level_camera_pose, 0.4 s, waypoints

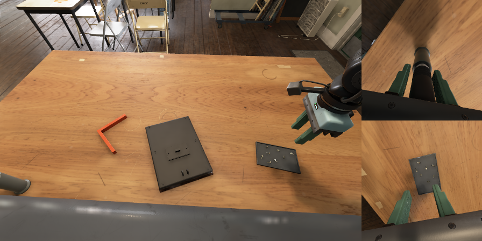R 336 373 228, 0 100 -1, 23 1 97, 40. L -538 427 123, 0 100 0, -45 0 89, 42. Base. Head 3 54. Camera 554, 0 81 59, 100 0 0
R584593307500600499523501597040 L365607281500600500455500589042 B500500500 E500500

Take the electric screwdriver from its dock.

L365607281500600500454500589002
